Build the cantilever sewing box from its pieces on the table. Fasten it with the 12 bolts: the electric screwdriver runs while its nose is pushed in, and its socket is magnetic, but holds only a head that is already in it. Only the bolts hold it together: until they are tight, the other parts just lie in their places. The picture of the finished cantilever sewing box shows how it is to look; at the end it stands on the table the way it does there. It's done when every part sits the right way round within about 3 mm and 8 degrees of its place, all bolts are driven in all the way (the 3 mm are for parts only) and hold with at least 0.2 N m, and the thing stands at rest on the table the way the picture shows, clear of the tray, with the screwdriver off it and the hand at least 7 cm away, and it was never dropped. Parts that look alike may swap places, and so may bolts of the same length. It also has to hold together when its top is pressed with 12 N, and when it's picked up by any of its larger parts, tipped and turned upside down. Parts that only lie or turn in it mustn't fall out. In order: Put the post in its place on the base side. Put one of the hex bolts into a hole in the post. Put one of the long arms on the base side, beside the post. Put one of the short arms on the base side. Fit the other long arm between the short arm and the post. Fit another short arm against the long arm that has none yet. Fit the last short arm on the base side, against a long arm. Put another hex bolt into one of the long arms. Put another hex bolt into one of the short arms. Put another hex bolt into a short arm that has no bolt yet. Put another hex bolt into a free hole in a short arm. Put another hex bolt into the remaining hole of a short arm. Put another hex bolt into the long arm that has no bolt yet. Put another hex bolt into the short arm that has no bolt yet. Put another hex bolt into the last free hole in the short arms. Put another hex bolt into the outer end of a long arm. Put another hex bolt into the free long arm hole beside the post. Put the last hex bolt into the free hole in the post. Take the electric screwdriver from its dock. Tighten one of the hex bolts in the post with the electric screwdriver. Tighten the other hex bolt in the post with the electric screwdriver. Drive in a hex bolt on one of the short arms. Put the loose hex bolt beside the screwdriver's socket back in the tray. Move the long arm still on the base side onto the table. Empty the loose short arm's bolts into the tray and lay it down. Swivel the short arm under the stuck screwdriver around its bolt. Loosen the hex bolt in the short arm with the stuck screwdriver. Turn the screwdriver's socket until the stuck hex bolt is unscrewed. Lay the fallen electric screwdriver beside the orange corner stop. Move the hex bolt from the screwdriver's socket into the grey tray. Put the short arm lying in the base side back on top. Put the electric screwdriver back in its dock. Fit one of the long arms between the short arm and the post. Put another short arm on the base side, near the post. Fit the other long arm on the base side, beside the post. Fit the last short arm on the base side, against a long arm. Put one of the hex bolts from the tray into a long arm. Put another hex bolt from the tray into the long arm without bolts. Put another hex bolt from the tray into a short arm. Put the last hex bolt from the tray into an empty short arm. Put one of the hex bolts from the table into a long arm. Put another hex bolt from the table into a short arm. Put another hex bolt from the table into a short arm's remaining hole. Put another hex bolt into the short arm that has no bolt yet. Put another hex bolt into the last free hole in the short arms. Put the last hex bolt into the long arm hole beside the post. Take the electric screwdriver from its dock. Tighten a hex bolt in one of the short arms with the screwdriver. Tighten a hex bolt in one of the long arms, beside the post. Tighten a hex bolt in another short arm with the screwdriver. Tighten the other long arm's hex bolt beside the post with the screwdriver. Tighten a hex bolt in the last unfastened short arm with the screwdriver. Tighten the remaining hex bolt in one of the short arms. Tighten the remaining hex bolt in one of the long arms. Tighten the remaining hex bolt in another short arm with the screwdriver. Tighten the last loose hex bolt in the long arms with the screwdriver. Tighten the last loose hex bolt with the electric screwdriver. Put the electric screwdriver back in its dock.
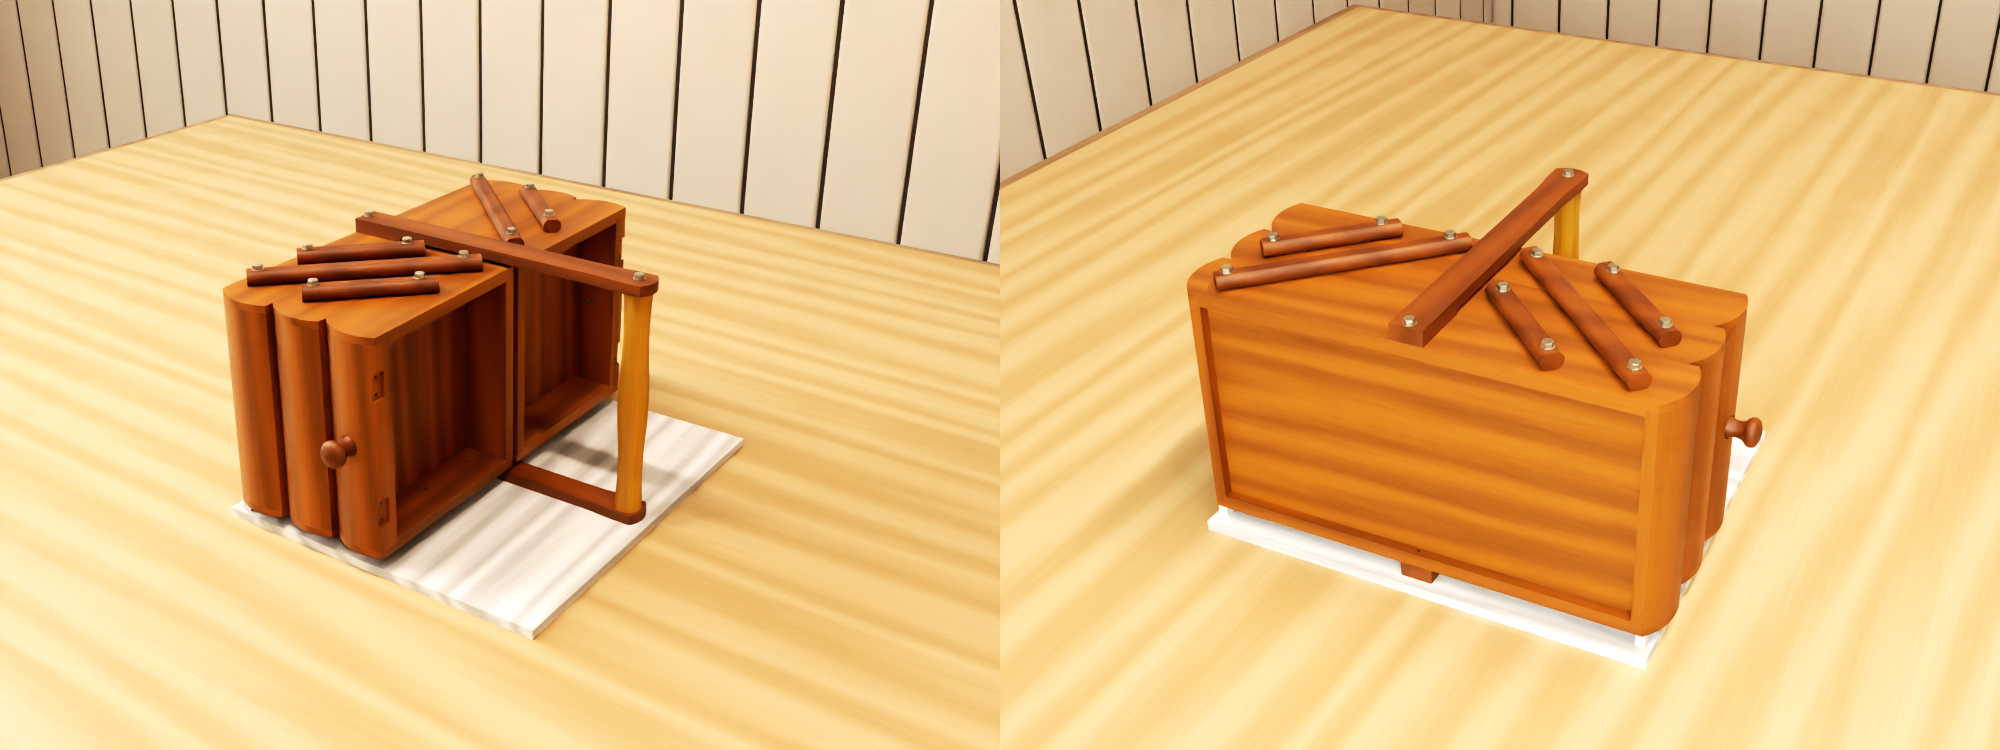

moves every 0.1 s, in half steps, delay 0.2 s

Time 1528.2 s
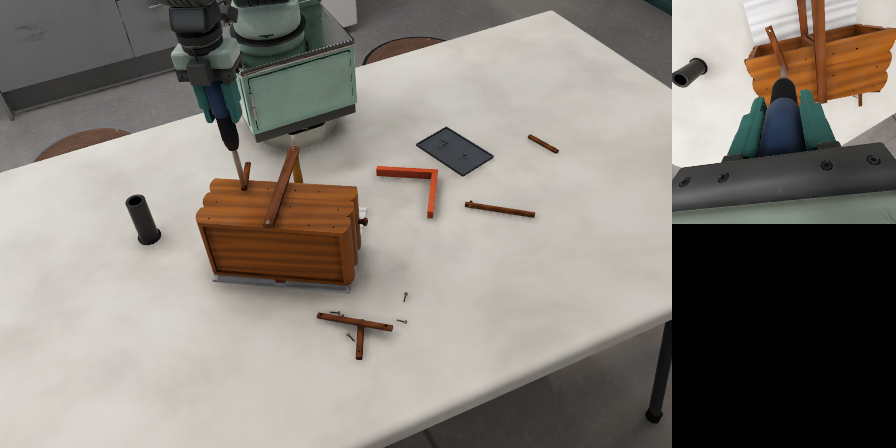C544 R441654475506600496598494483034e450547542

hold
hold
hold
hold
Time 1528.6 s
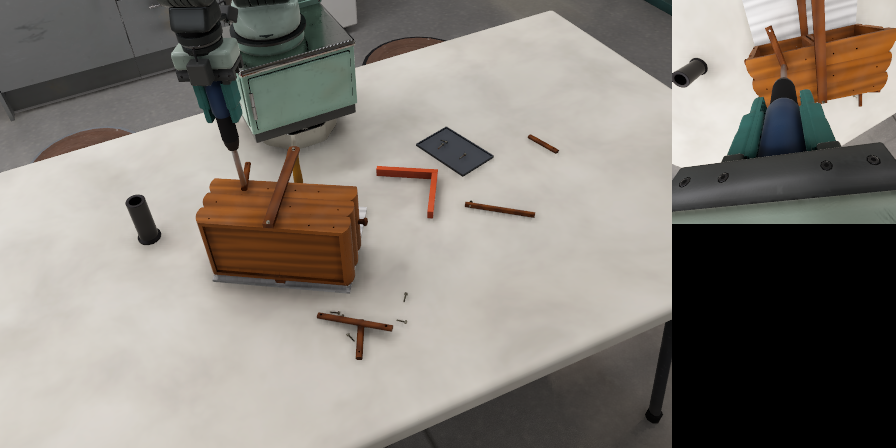C544 R441654475506600497598494483034e450547542

R500518503507500490500
hold
hold
hold
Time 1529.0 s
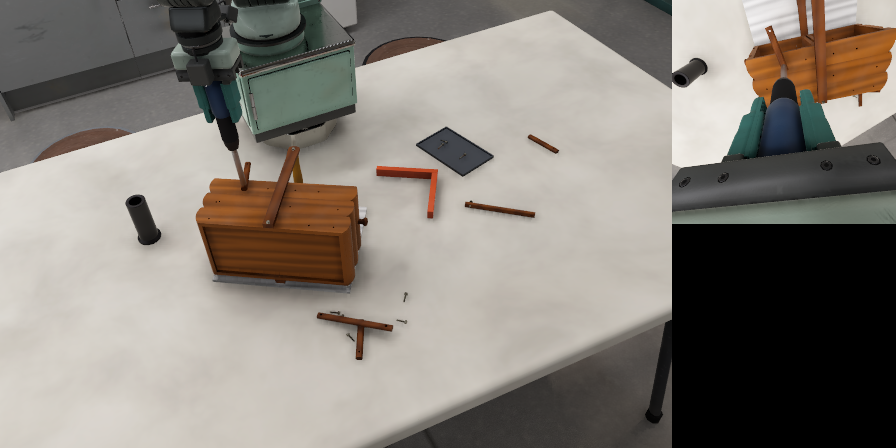C544 R441654475506600496598494483034e450547542

hold
hold
hold
hold
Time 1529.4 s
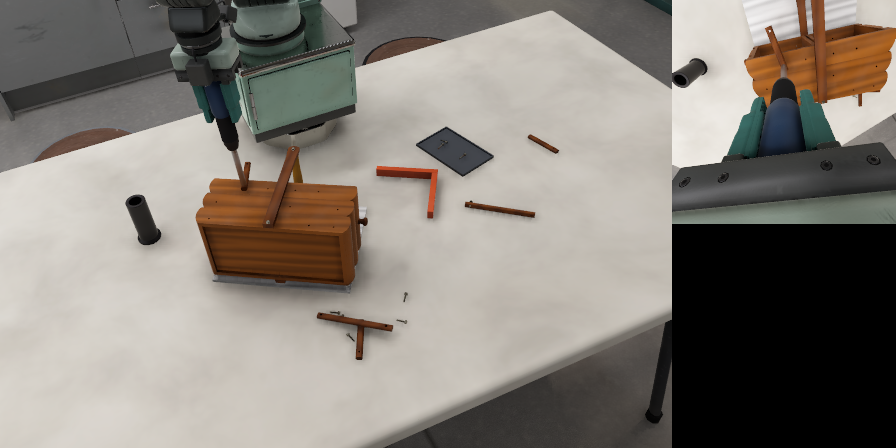C544 R441654475506600497598494483034e450547542

hold
hold
hold
hold
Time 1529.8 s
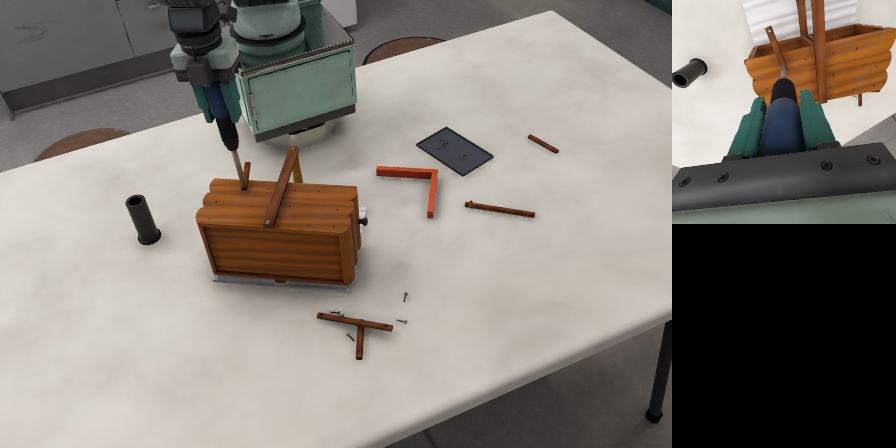C544 R441654475506600497598493483034e450547542

hold
hold
hold
R501518504
